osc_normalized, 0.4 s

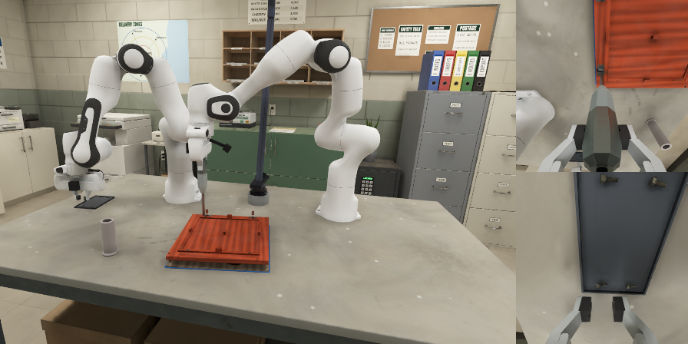R 270 -712 45, 0 0 -100, -17 99 0, 23. L 299 -152 236, 1 0 -100, 98 18 1, 34. Camera 1290 263 494, -95 -20 -25, -21 98 3

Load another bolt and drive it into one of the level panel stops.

[0.000, 0.000, 0.000, 0.000, 0.000, 0.000, 0.41, 0.000, 0.000, 0.000, 0.000, 0.000, 0.000, 1.00]
